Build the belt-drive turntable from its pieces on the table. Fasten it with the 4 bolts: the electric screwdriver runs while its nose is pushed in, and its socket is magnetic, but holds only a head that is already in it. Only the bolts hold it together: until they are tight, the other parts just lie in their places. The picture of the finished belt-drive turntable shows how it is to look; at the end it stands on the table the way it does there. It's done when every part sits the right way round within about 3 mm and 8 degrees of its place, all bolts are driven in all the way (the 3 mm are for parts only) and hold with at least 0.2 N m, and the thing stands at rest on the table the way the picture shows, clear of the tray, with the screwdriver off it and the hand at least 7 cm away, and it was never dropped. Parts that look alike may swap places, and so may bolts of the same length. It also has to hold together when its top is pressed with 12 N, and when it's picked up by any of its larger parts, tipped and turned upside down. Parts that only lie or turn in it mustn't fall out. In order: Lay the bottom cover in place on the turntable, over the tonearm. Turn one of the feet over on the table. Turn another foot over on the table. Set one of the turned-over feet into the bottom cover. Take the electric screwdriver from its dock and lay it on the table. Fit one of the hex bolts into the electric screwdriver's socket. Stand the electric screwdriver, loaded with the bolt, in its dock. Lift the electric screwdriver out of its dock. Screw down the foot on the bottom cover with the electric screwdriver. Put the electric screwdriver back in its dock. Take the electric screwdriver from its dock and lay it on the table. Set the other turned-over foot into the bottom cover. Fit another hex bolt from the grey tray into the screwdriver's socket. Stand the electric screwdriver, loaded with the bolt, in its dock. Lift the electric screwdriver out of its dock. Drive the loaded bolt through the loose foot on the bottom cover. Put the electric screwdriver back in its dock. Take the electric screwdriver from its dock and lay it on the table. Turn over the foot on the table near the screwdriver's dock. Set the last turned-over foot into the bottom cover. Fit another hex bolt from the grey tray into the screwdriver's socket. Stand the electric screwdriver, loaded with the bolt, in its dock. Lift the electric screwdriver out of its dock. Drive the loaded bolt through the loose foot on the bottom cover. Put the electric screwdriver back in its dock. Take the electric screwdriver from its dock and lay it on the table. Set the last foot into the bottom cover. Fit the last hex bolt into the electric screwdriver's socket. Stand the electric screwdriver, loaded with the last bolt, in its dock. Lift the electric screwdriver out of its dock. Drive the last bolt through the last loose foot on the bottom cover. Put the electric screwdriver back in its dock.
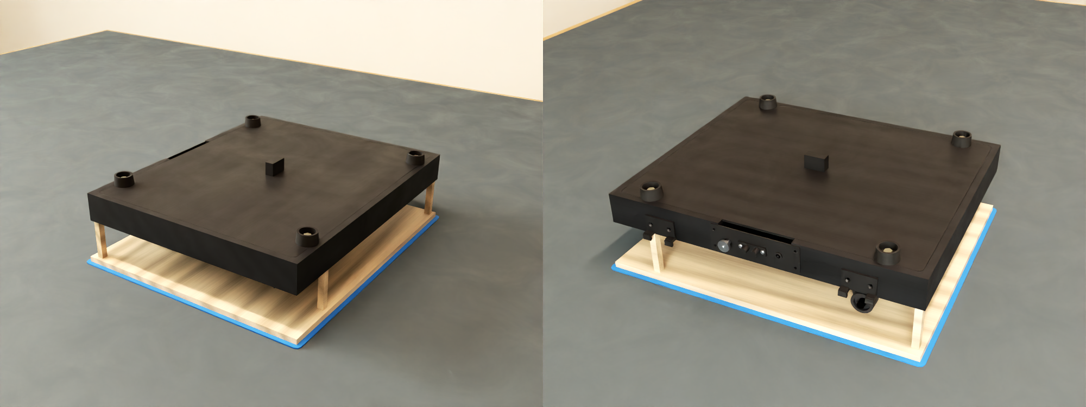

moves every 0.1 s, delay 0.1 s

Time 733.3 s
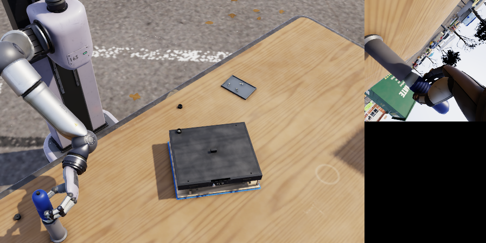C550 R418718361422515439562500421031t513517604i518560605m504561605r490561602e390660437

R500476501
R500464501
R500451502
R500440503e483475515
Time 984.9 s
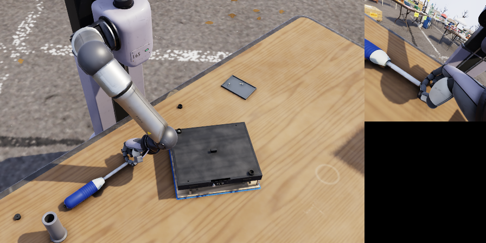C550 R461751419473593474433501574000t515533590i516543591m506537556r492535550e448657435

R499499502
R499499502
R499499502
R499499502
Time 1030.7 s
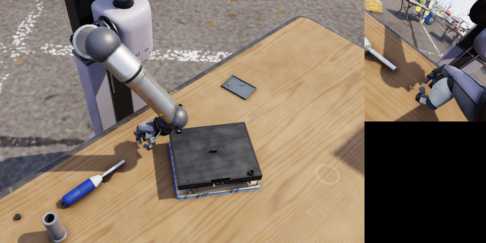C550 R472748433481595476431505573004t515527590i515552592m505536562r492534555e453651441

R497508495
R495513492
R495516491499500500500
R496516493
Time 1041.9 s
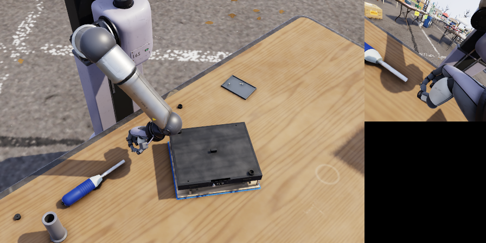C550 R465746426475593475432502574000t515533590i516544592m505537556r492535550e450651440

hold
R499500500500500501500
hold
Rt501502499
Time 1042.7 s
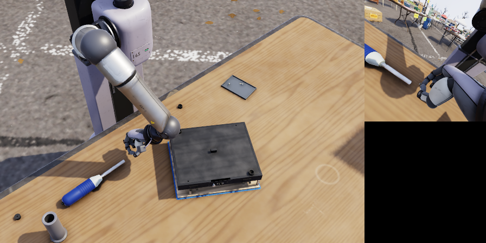C550 R463746425473593474433501574000t515533590i516544591m505537556r492535550e450651439

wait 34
R499503501
R497507500
R496510499
R495512497
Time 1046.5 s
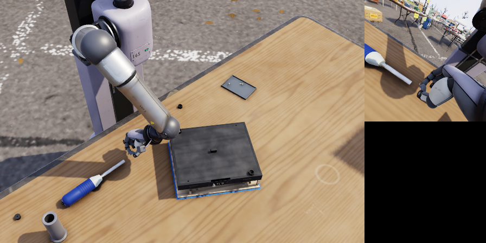C550 R463748425473593474433501574000t515533590i516544591m505537556r492535550e451652439

R495510496
R495508496t500502499
R496505497
hold
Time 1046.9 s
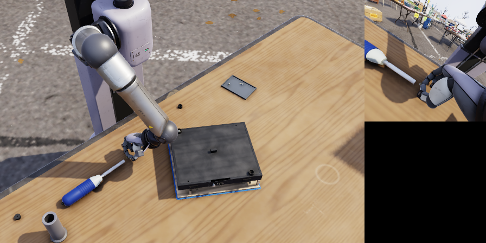C550 R461751423473593474432501574000t515533590i516544591m505537556r492535550e451654438

hold
hold
hold
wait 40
Rt499502499
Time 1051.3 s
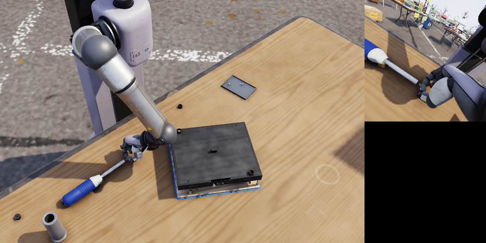C550 R461751423473593474432501574000t515533590i516544591m505537556r492535550e451654437

hold
hold
hold
hold
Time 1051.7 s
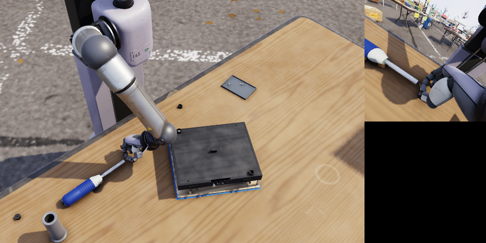C550 R461751423473593474432501574000t514533590i516544591m505537556r492535550e451654437

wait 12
Rt501503499
hold
hold
hold
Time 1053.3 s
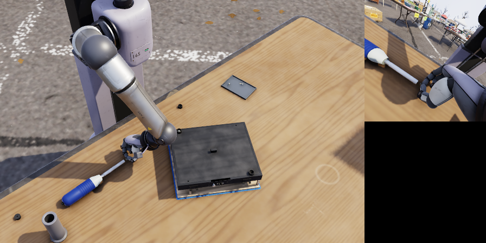C550 R461751423473593474432501574000t515533590i516544591m505537556r492535550e451654437

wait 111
Rt500503498
hold
hold
hold
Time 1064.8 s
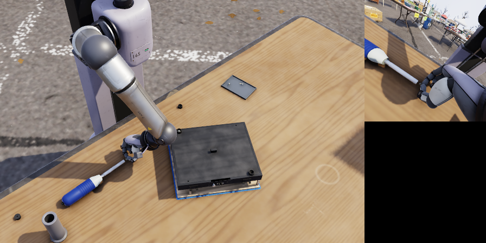C550 R461751423473593474432501574000t515533590i516544591m505537556r492535550e451654437

hold
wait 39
B500497500
B500495500
B500495500
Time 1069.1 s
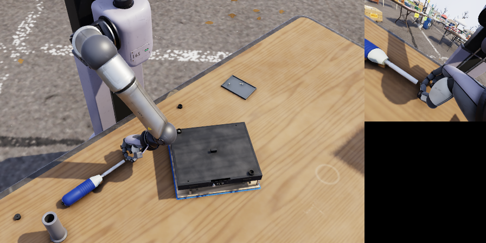C550 R460751422473593474432501574000t515533590i516544591m505537556r492535550e450654437

hold
hold
hold
hold
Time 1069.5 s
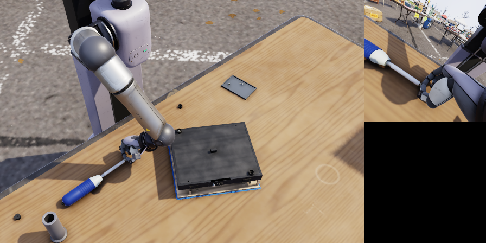C550 R460751422473593474432501574000t515533590i516544591m505537556r492535550e449654436

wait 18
R500499500
hold
R499499500
R499500501t501503499
hold
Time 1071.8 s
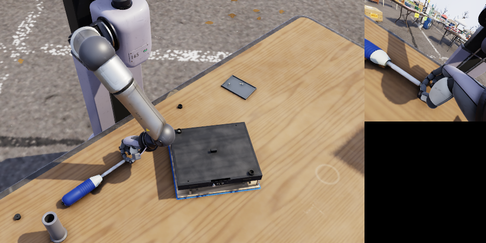C550 R459751422473593474433501574000t515533590i516544591m505537556r492535550e449654436

hold
hold
R500500500
hold
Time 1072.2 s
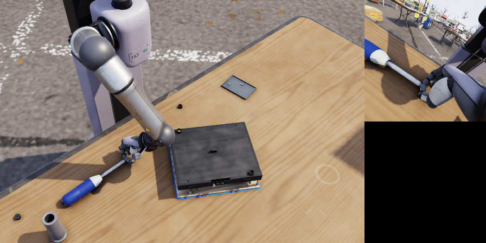C550 R459751422473593474432501574000t515533590i516544591m505537556r492535550e449654436

R500500501
R500500501
hold
R500500501
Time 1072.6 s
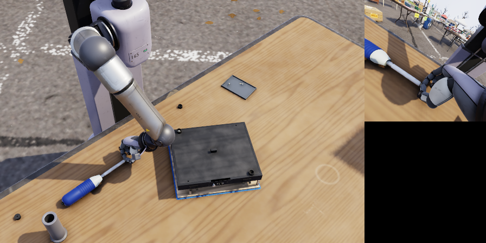C550 R459752422473593474432501574000t515533590i516544591m505537556r492535550e449655436

hold
hold
R500500501
hold
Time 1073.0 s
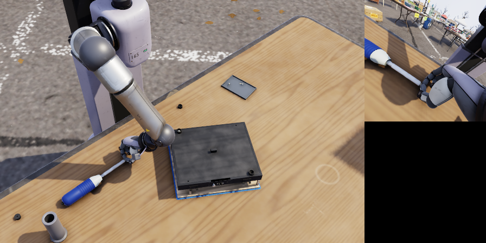C550 R459752422473593474432501574000t515533590i516544591m505537556r492535550e449655436

hold
hold
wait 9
Ri501497499
hold
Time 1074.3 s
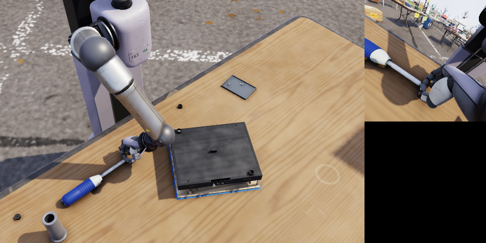C550 R459752422473593474433501574000t515533590i516544591m505537556r492535550e449655436

hold
R500500500
Ri500498499
hold
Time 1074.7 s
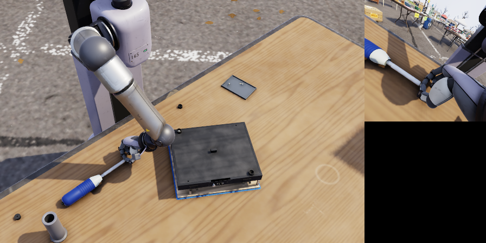C550 R459752422473593474433501574000t515533591i517543592m505537556r492535550e449655436

hold
hold
Rt501503498
hold
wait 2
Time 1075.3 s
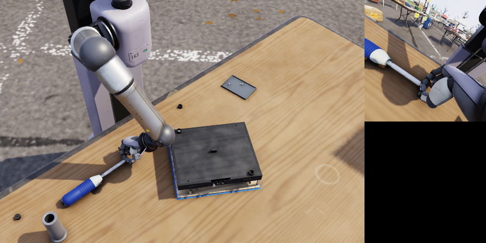C550 R459752422473593474432501574000t515533590i516544592m505537556r492535550e450655436

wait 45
R499499501
R499499502
hold
R499499502
R499499502
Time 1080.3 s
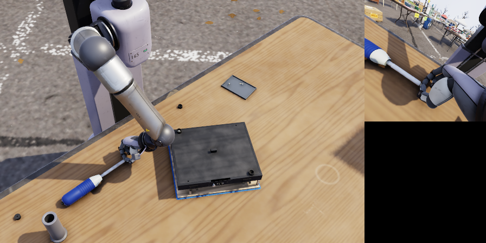C550 R459752422473593474432501574000t515533590i516544592m505537556r492535550e449655436

R499499502
R499498502
R499498502
R499499502
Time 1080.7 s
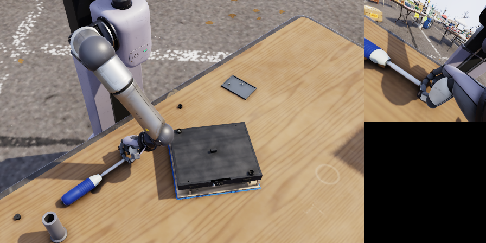C550 R459752422473593474432501574000t515533590i516544592m505537556r492535550e449654436

R498499502
hold
R499499502
hold
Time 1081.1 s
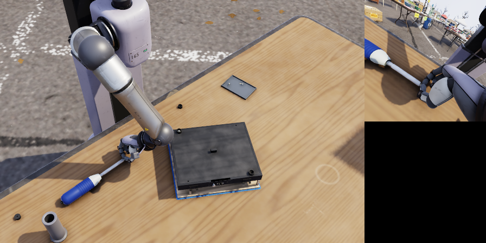C550 R458752423473593474433501574000t515533590i516544592m505537556r492535550e449654437

hold
hold
hold
hold
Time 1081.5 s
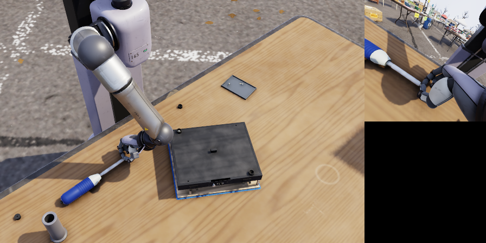C550 R458752423473593474433501574000t515533590i516544592m505537556r492535550e449654437

hold
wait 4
Re503498502
hold
hold
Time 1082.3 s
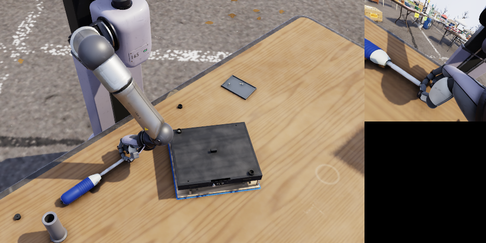C550 R458752423473593474432501574000t515533590i516544592m505537556r492535550e449654437

hold
hold
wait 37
Ri500497498
hold
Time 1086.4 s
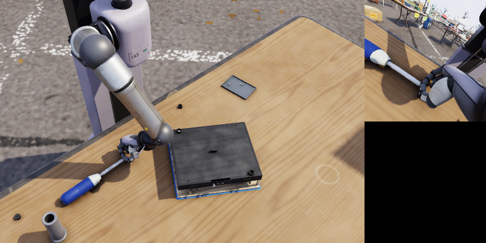C550 R458752423473593474433501574000t515533590i516544592m505537556r492535550e450653437

hold
hold
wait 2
R499499502
hold
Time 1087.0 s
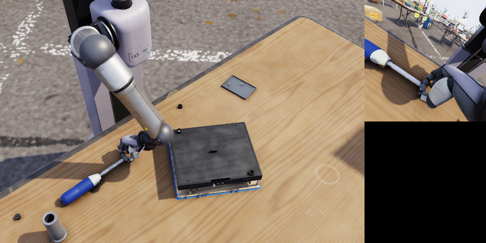C550 R458752423473593474432501574000t515533590i516544592m505537556r492535550e450653437

hold
R499500502
hold
R498500502
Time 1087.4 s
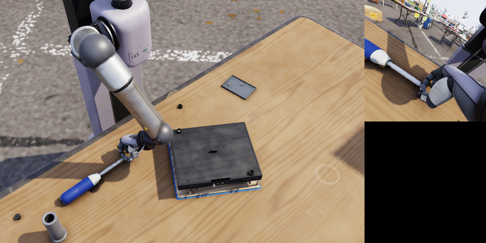C550 R458752423473593474432501574000t515533590i516544592m505537556r492535550e449653437

Rt501503499
R498499501
hold
R498499501
